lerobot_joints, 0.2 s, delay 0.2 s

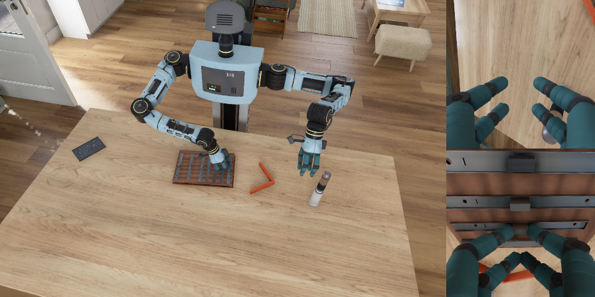R joints 70 23 -95 105 76 -60 -106, 360 70 46, -7 40 -92, -99 -14 1, 13, tips 18 -15 131, 19 14 131, -19 5 130, -19 -7 130. L joints 92 89 -75 115 85 -81 34, 479 404 286, 47 0 -89, -88 -14 -46, 28, tips 19 22 131, 19 -22 131, -19 -22 131, -19 22 131. Torso joints 659. Base. Camera 1152 244 1166, -62 -15 -77, -22 97 -1
{"right_j1.pos": 70.5, "right_j2.pos": 22.7, "right_j3.pos": -95.1, "right_j4.pos": 105.3, "right_j5.pos": 75.8, "right_j6.pos": -59.7, "right_j7.pos": -105.7, "right_grip.pos": 12, "right_thumb_x.pos": 18.4, "right_thumb_y.pos": -14.7, "right_thumb_z.pos": 131.1, "right_index_x.pos": 18.6, "right_index_y.pos": 14.4, "right_index_z.pos": 131.2, "right_middle_x.pos": -18.6, "right_middle_y.pos": 5.3, "right_middle_z.pos": 130.3, "right_ring_x.pos": -18.6, "right_ring_y.pos": -6.5, "right_ring_z.pos": 130.2, "left_j1.pos": 92.2, "left_j2.pos": 89.1, "left_j3.pos": -74.6, "left_j4.pos": 115.2, "left_j5.pos": 85.0, "left_j6.pos": -80.9, "left_j7.pos": 34.3, "left_grip.pos": 25, "left_thumb_x.pos": 18.7, "left_thumb_y.pos": 22.2, "left_thumb_z.pos": 131.2, "left_index_x.pos": 18.6, "left_index_y.pos": -22.4, "left_index_z.pos": 131.3, "left_middle_x.pos": -18.6, "left_middle_y.pos": -22.5, "left_middle_z.pos": 130.9, "left_ring_x.pos": -18.6, "left_ring_y.pos": 22.2, "left_ring_z.pos": 130.9, "t1.pos": 658.6, "forward.pos": 0.0, "left.pos": 0.0, "turn_left.pos": 0.0}

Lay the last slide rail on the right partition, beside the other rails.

{"right_j1.pos": 70.4, "right_j2.pos": 22.8, "right_j3.pos": -95.2, "right_j4.pos": 105.3, "right_j5.pos": 75.8, "right_j6.pos": -59.6, "right_j7.pos": -105.6, "right_grip.pos": 20, "right_thumb_x.pos": 18.4, "right_thumb_y.pos": -20.8, "right_thumb_z.pos": 131.0, "right_index_x.pos": 18.6, "right_index_y.pos": 18.9, "right_index_z.pos": 131.3, "right_middle_x.pos": -18.6, "right_middle_y.pos": 13.4, "right_middle_z.pos": 130.6, "right_ring_x.pos": -18.6, "right_ring_y.pos": -14.0, "right_ring_z.pos": 130.4, "left_j1.pos": 92.2, "left_j2.pos": 89.1, "left_j3.pos": -74.6, "left_j4.pos": 115.2, "left_j5.pos": 85.0, "left_j6.pos": -80.9, "left_j7.pos": 34.3, "left_grip.pos": 26, "left_thumb_x.pos": 18.7, "left_thumb_y.pos": 22.4, "left_thumb_z.pos": 131.2, "left_index_x.pos": 18.6, "left_index_y.pos": -22.7, "left_index_z.pos": 131.4, "left_middle_x.pos": -18.6, "left_middle_y.pos": -22.0, "left_middle_z.pos": 131.3, "left_ring_x.pos": -18.6, "left_ring_y.pos": 21.8, "left_ring_z.pos": 131.5, "t1.pos": 658.6, "forward.pos": 0.1, "left.pos": 0.0, "turn_left.pos": 0.0}
